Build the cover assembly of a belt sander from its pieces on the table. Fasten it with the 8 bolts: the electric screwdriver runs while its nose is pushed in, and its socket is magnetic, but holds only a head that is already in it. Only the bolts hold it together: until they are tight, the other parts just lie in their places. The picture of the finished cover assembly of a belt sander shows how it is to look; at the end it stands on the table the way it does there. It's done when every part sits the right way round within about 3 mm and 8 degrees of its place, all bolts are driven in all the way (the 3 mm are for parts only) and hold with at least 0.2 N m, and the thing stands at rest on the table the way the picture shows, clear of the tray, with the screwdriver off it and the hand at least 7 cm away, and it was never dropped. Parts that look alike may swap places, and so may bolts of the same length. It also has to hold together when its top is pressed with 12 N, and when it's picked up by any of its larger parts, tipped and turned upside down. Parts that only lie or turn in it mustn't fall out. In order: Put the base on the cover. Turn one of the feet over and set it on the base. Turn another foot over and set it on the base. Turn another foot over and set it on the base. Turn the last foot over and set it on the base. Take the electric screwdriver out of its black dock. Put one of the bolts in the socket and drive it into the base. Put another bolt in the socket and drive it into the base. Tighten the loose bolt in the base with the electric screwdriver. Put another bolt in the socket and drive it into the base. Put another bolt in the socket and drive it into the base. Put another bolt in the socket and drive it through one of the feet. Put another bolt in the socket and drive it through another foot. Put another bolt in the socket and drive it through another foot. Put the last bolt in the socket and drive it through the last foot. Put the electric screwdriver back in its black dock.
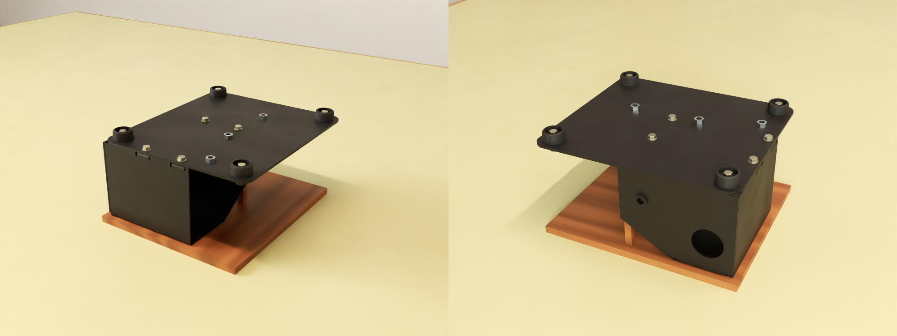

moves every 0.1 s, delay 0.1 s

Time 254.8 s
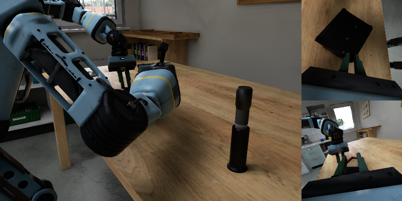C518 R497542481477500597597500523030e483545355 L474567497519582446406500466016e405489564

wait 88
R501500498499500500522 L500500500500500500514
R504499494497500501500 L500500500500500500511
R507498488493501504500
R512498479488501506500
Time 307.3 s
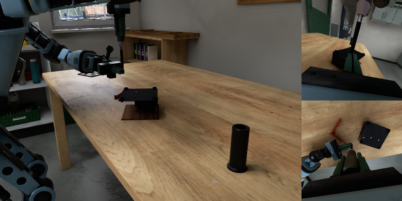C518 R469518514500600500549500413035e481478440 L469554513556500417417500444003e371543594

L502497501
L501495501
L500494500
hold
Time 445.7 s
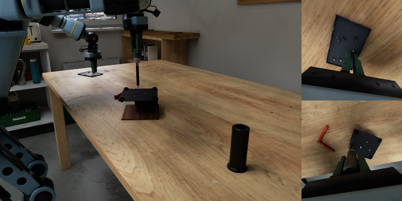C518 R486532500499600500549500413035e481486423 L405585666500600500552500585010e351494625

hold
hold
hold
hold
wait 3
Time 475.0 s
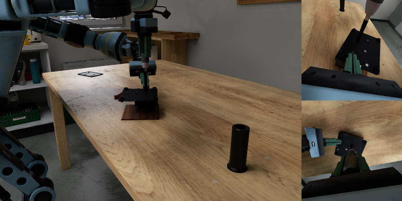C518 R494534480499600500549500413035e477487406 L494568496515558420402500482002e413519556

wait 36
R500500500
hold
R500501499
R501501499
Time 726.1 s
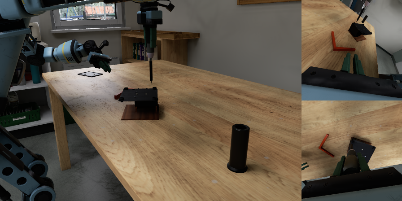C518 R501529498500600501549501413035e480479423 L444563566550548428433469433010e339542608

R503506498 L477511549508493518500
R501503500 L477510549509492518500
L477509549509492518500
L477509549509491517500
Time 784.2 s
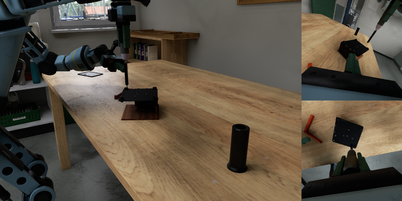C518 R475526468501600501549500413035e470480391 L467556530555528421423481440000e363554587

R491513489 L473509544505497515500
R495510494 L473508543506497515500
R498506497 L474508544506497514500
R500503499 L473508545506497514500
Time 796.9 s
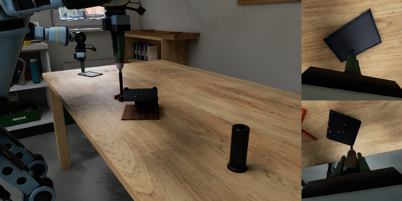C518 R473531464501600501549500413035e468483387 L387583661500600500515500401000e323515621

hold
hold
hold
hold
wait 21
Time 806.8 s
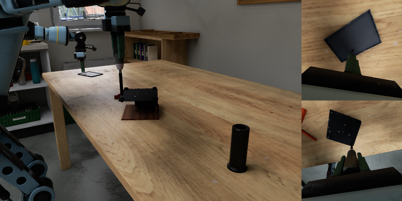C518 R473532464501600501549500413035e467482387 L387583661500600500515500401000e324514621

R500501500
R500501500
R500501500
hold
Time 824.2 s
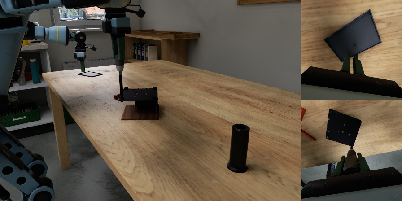C518 R473533464501600501549500413035e467482387 L388583661500600500515500401010e324514621

L502494500500499500500
L506492501500498500500
L509494501500498500500
L509499500500498500500
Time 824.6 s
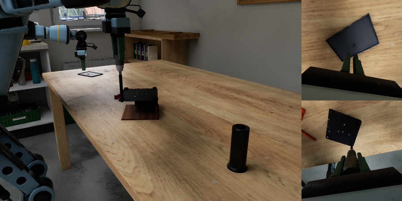C518 R473533464501600501549500413035e467482387 L390580661500600500517500401010e325514621

L507505500
L505511500500499500500
L502512501
L501509500
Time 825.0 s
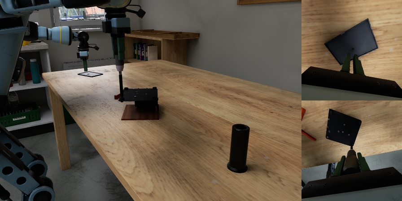C518 R473533464501600501549500413035e467483387 L392583661500600500519500402010e328516621

L500505500
hold
L499501500
hold
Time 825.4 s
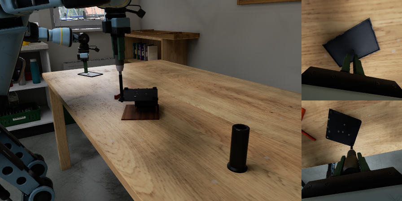C518 R473533464501600501549500413035e467482387 L392585661500600500519500402010e329517620

L500500500
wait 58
L500501500
L500503500
L500505500
L500507500
L500507499
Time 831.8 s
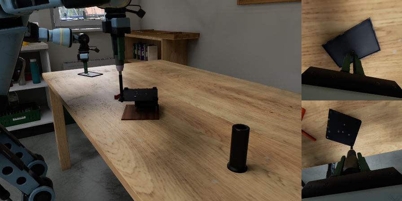C518 R473533464501600501549500413035e467482387 L392586661500600500519500402010e329517620

L500505499
L500503500
hold
hold
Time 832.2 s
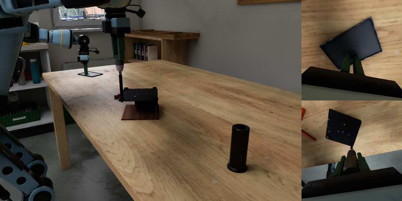C518 R473533464501600501549500413035e467482387 L392588661500600500519500402010e329518620

L500502500500500500490
hold
hold
hold
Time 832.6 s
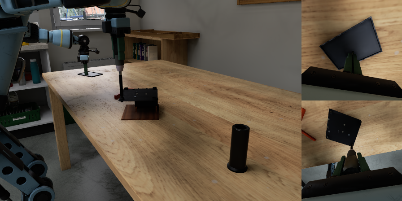C518 R473533464501600501549500413035e467482387 L392588661500600500519500402002e329518620

hold
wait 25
R500500500 L500500500
R500501500 L500497500
R500502500 L501491498
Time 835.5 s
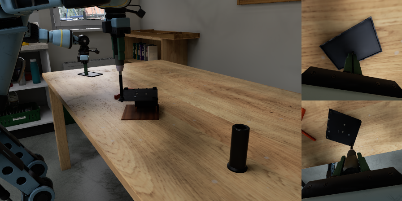C518 R473533464501600501549500413035e467483387 L392588661500600500519500402002e329518620

R500502500 L503485494499501499500
R500502500 L506484487498502498500
R499501500 L510485477496503496500
R499501499 L515488466495505495500
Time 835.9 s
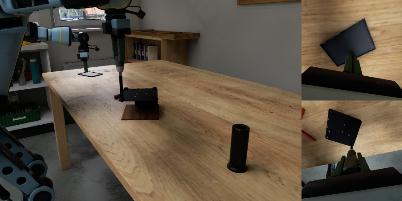C518 R473534464501600501549500413035e467483387 L394582657502600498517498401002e326515621

R500501498 L519491458494507493500
L521495452493507492500
R502501500 L522496451493507491500
L523496450493507491500
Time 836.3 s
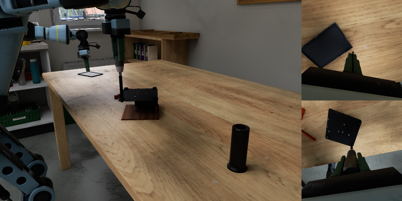C518 R473534464501600501549501413035e467483387 L402579638512599489506488401002e323516620

R501501502 L523495450493507490500
R500501502 L523495449493507490500
R499501502 L522496449494508490500
R498502501 L522496450494507490500
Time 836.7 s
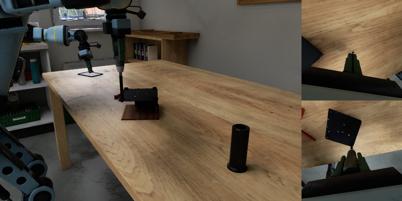C518 R473534465501600500549500413035e468483388 L412576616524594477493478403002e323519619

R497502499 L521495452494507490500
R498501498 L521494452494507490500
R500501497 L522495450495507490500
R502501497 L522495450495506489500
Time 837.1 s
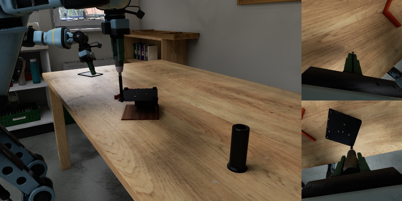C518 R472534464501600501549500413035e467483387 L421574594535588466479472406002e326526616

R503501499 L522494451495506489500
R503501500 L522494451496506489500
R503501502 L522495450496506489500
R501501503 L522495450496506489500
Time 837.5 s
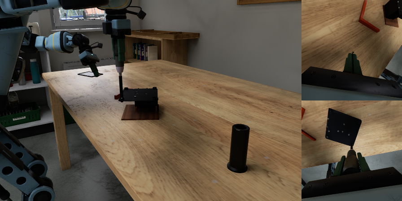C518 R473534464500600501549501413035e467483387 L431572572545578457465471411002e332534611

R499501504 L522494451496505488500
R498500502 L522494451496505488500
R499500500 L521494452496505488500
R501501498 L521494452497505488500
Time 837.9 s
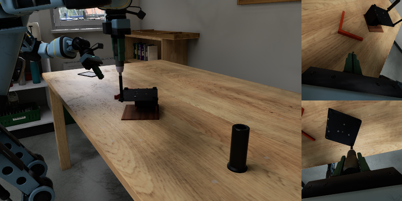C518 R472534465501600500549499413035e468483388 L441570550554567449453473416002e340544603

R501502499 L521494452497504488500
R501503500 L521494453497504488500
R500504500 L521493452497504488500
R500505500 L521493452497504488500
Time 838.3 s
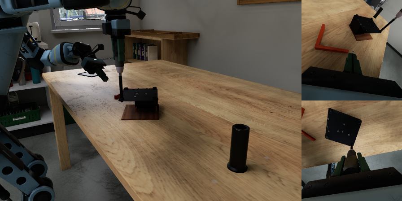C518 R473535464500600501549500413035e467483387 L450567529561554442443479421002e349553591

L521494451497503487500e520515471
R501504500 L521494451497503487500
L521494452498503487500
L521494453498502487500
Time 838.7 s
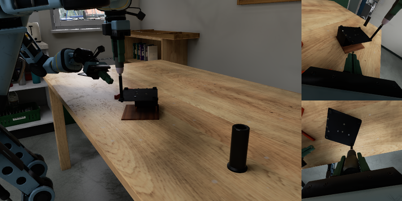C518 R473535464500600501549500413035e467484387 L459564507566539436435487425002e358559578

L521494453498502488500
L521496456498502489500
R500504500 L520500462498501490500
L517505470498501493500
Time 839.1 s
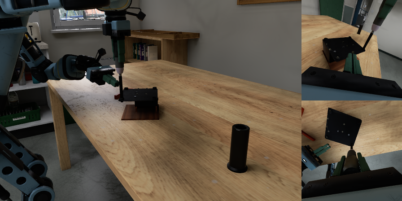C518 R473535464500600501549500413035e467484387 L468562487570524433432497427002e366562563

L514510478499501496500
L511512486
R501504500 L508511493
L505508497
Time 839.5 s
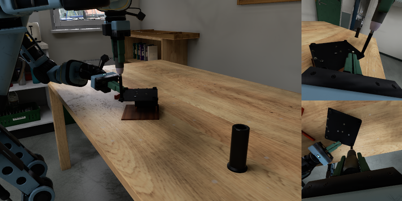C518 R473535464501600501549500413035e467484387 L474566478571520432431500428002e371561558

L502505499
hold
L500505500
R501504500
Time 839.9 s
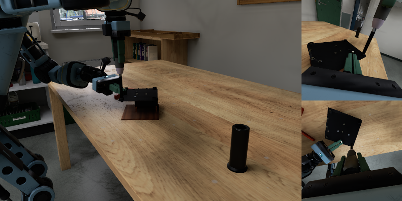C518 R473535464501600501549500413035e467484387 L474567478571519432431500428002e372560558

hold
R501504500
hold
hold
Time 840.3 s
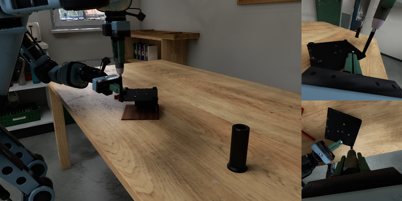C518 R473536464501600501549500413035e467484387 L474567478571519432431500428002e372560558

R500504500
hold
hold
R501504500
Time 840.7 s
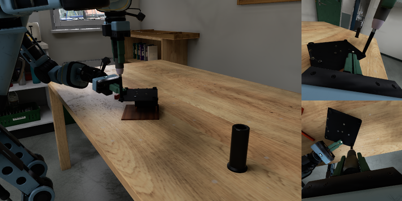C518 R472536464501600501549500413035e467484387 L474567478571519432431500428002e372560558

hold
hold
hold
R501504500
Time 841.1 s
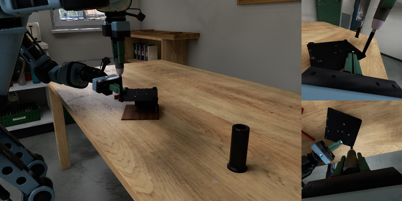C518 R473536464501600501549500413035e467484387 L474567478571519432431500428002e372560558

hold
hold
R500504500
hold
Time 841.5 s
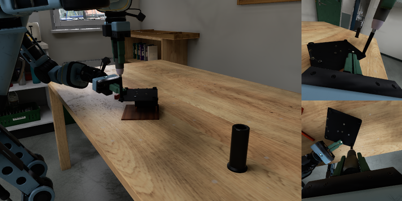C518 R473536464501600500549500413035e467484387 L474567478571519432431500428002e372560558

hold
R501504500
hold
hold
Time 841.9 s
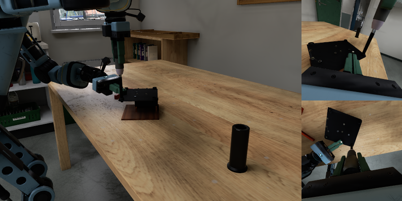C518 R473536464501600500549500413035e467484387 L474567478571519432431500428002e372560558

hold
hold
hold
hold
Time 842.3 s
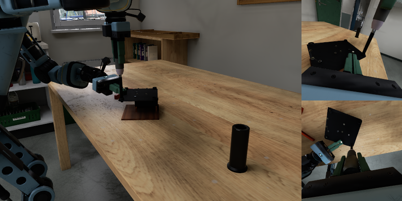C518 R473536464501600500549500413035e467484387 L474567478571519432431500428002e372560558

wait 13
R501503500
R501501500
R501498500
R500496500
R500495500
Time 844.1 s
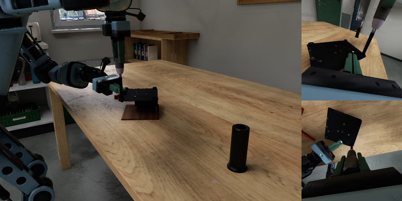C518 R473535464501600500549500413035e467484387 L474567478571519432431500428002e372561558

R500493500
R501490500 L500503500
R501486500 L500501500
R500479501 L500495500499500500500
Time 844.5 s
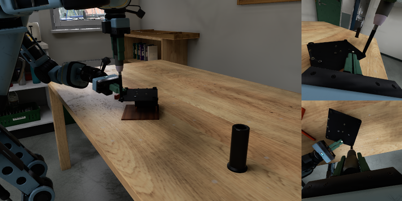C518 R473532464501600501549500413035e467483387 L474567478571519432431500428002e372561558

R500472502 L501488500497500497500e501498504
R500470506 L501483500495499494500
R501473512e506486514 L500483500494500493500
R502481518 L500486499493500493500e506494512
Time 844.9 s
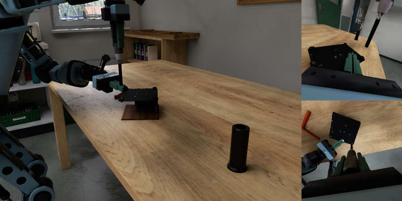C518 R473520466501600501549500413035e469478391 L475562477572512432431500428002e373558560

R503490524e511490523 L501489501494500494500
R502500524 L499498500496500497500e504503506
R503497520 L501492500498500497500
R501505512
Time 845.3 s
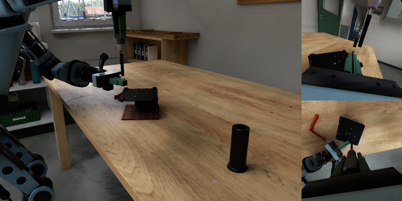C518 R474517476501600501549500413035e474476400 L475557478573501431431499427002e375558563

R501502506
R500502502
hold
R500500500
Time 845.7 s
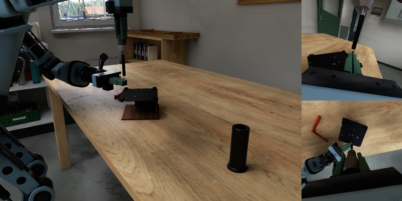C518 R474518478501600501549500413035e474476402 L475558477572501431431500428002e375557564

hold
hold
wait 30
L500499500500500500509
L499498500
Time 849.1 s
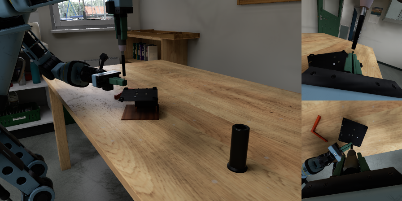C518 R474518478501600501549500413035e474476402 L475558477572501431431500428002e375557564

L499498499
L499498499
L499497499
L499496500
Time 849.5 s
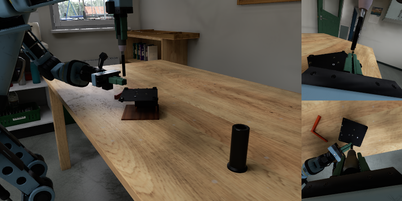C518 R474518478501600501549500413035e474476402 L475556477572501431431500428003e374558563

L500496500500500500509
L500495500
L500494500
L501495500
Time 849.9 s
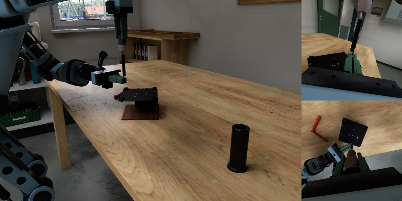C518 R474518478501600501549500413035e474476402 L475555477572501431431500428003e374558562

L501498501
L502498502
L502497501
L501496500
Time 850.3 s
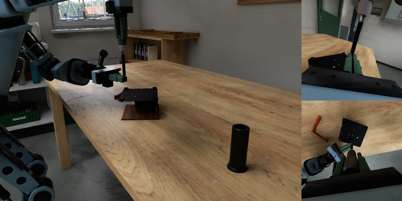C518 R474518478501600501549500413035e474476402 L475554478572501431431500428003e374558563

L500495500
L500495501
hold
hold
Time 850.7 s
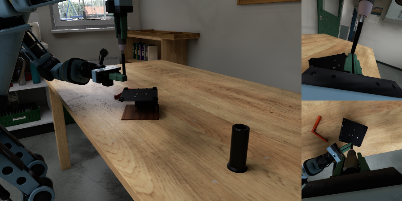C518 R474517478501600501549501413035e474476402 L475553478572502431431500428003e374558562

L499497500
hold
L499498499
L500498498
hold
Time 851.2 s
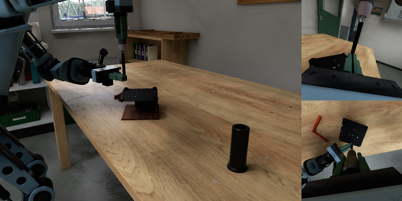C518 R474517478501600501549500413035e474476402 L475553478572501431431500428003e374558562

hold
L501498500
L501499500
L500501501
